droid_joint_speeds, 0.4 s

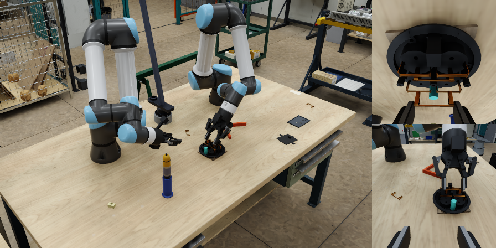R joints -32 -19 147 84 42 -142, 339 -222 143, 0 88 -47, 100 -1 0, 59. L joints 23 17 130 164 54 117, 402 -26 85, -2 -64 -77, 100 -2 -1, 49. Camera 1393 -1133 1067, -62 59 -52, 69 73 0

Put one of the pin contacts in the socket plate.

[0.00, 0.00, 0.00, 0.00, 0.00, 0.00, 0.31, 0.00, 0.01, 0.01, 0.02, 0.00, 0.00, 0.48]
